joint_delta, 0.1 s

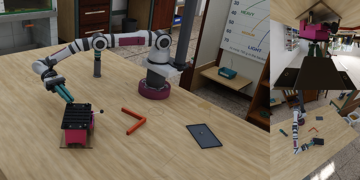R joints 28 86 34 14 136 2, 497 -22 119, 0 98 -21, -100 0 -1, 6. Camera 973 785 699, -63 -60 -49, -72 68 9

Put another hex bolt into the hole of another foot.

R499503496500499501494
